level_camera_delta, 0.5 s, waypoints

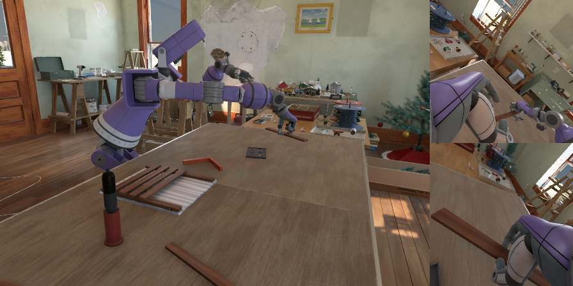R 353 384 1405, 0 100 0, 86 0 52, 11, tips 17 28 107, 18 64 108, 7 45 63, -10 43 56. L 169 146 1669, 11 34 -93, -96 -22 -19, 23, tips 17 -21 106, 17 -73 107, 6 -44 74, -10 -40 66. Base. Camera 1237, 1 29 96, 100 -2 0

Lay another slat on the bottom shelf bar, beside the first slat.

R499499499500500500489t500505497i501494497m500500500r500500500 L499499499500500500501t500500500m500500500r500500499 B437433367
